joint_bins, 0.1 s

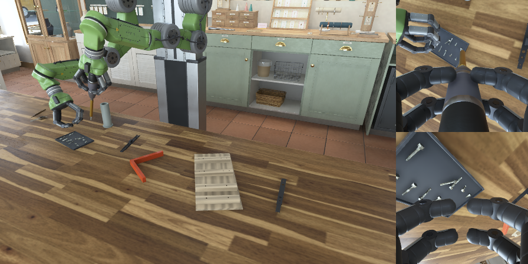R joints 16 -10 58 45 75 -117 -102, 523 -175 67, 12 57 -81, -65 67 37, 10, tips 18 -13 130, 18 13 131, -18 12 131, -18 -12 131. L joints -14 9 84 16 76 -137 -3, 533 -19 250, -10 -38 -92, -25 91 -34, 13, tips 19 15 129, 18 -14 129, -18 -12 130, -18 14 130. Torso joints 714. Base. Camera 1277 778 589, -80 -39 -46, -43 90 -1

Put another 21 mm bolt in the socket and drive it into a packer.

118 132 135 119 109 124 168 21 128 128 128 128 128 128 128 128 128 128 128 128 134 119 132 138 134 115 129 0 128 128 128 128 128 128 128 128 128 128 128 128 125 128 128 128
